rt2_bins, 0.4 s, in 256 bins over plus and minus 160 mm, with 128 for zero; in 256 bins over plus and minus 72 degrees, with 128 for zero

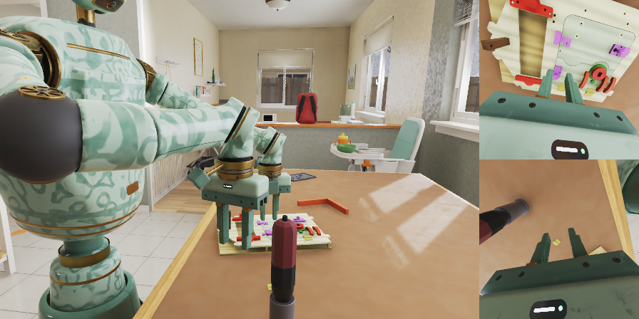R 445 -193 152, 0 1 -100, -94 35 0, 36. L 490 130 72, 0 0 -100, 97 25 0, 24. Base. Camera 529 -717 410, -14 97 -20, 99 14 0

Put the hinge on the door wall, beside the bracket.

0 128 128 128 128 128 128 172 128 128 128 128 128 128 200 127 172 128
